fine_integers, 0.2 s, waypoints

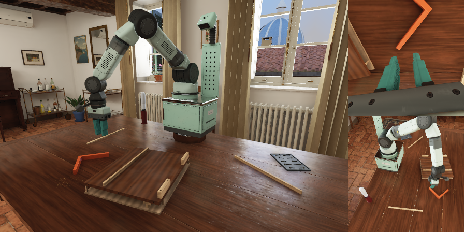R 439 -219 119, 0 1 -100, 18 -98 -1, 28. Camera 928 534 406, -80 -55 -24, -57 82 -1
43928,-21914,11911,-31216,-2809,-10,2850

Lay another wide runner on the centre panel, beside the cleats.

42429,-26968,11451,-31133,-3749,-5,2850
